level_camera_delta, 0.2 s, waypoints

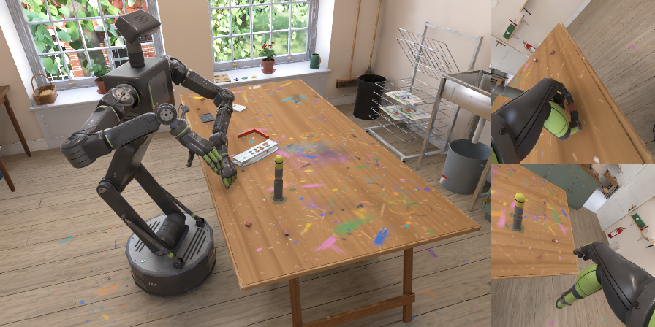R -162 660 999, 0 100 0, 97 0 -25, 96, tips 15 -12 123, 21 106 124, 4 106 125, -13 107 122, -28 104 102. L -120 978 1302, 7 100 2, -31 0 95, 8, tips 18 -31 106, 18 -62 108, 6 -45 63, -10 -42 56, -22 -41 51. Base. Camera 980, -2 55 84, 100 3 0

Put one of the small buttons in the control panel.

R500500500 L503498500509500473492t500494497i501508496m500500500r500499499l500499499 B500500500
